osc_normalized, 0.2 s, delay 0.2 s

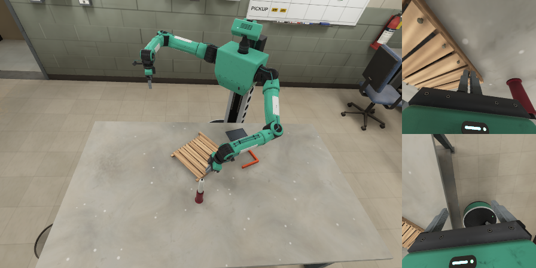R 558 -441 252, -1 0 -100, -69 -73 0, 106. L 781 258 49, 24 -31 -92, 77 64 -1, 6. Base. Camera 1427 586 1127, -58 -37 -73, -60 80 8

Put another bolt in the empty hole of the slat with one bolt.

[0.000, 0.000, 0.000, 0.000, 0.000, 0.000, -0.93, -0.002, 0.001, -0.010, 0.000, 0.000, 0.000, 1.00, 0.000, 0.000, 0.000]
